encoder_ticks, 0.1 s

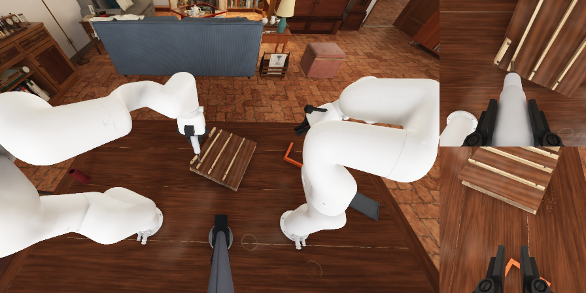R joints -93 -24 58 128 48 97 40, 415 -354 250, 0 64 -77, 100 0 0, 17. L joints 20 -25 14 135 7 70 30, 342 121 262, 0 -1 -100, 0 -100 1, 34. Camera -87 2 799, 59 2 -81, 3 -100 0
994,1778,2705,3508,2597,3150,2498,17,2274,1759,2208,3585,2126,2842,2393,34

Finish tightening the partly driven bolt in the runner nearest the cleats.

994,1778,2705,3508,2597,3150,2498,17,2274,1756,2208,3592,2126,2836,2392,0
